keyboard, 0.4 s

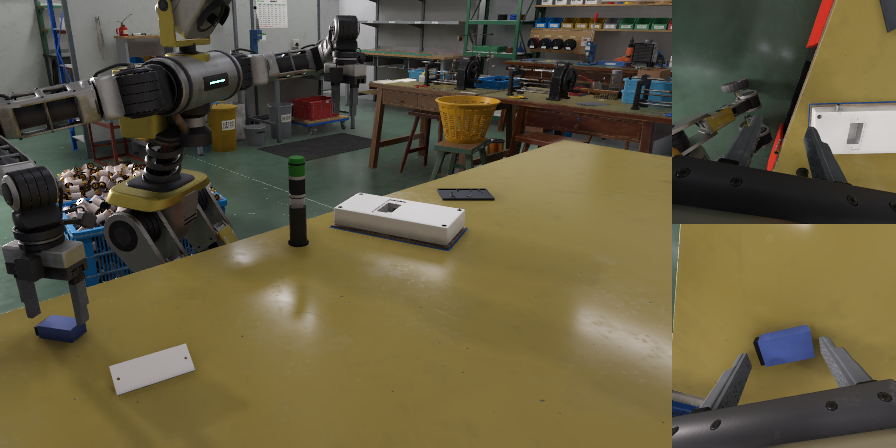R -452 449 767, 1 100 -1, 97 -1 -23, 81. L 22 238 1473, -2 100 -2, 73 0 -69, 50. Base. Camera 490, 0 36 93, 100 0 0

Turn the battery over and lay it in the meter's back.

R> d1 f13
